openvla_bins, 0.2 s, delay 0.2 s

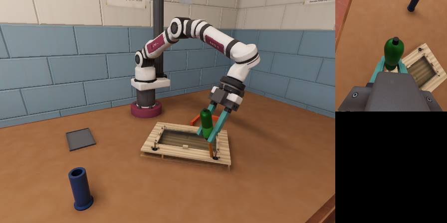R 112 68 543, -42 89 15, -62 -40 68, 32. Camera 426, 2 -91 -40

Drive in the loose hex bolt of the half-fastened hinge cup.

128 128 128 128 128 128 0
